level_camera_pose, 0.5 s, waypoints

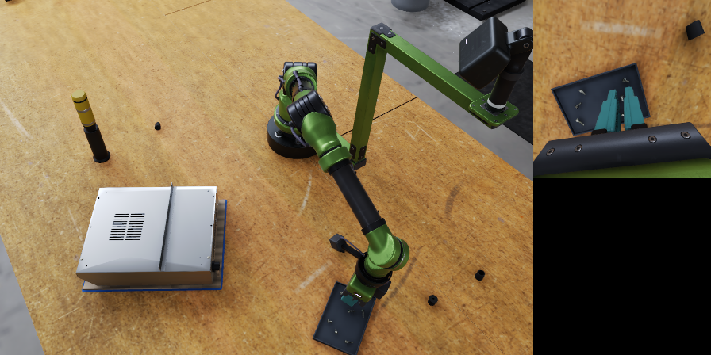R 178 965 499, -18 98 11, 52 0 85, 12. Camera 997, 0 75 66, 100 1 0
R544741375482598511552500585012

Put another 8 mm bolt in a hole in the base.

R543745375483598511553500585012
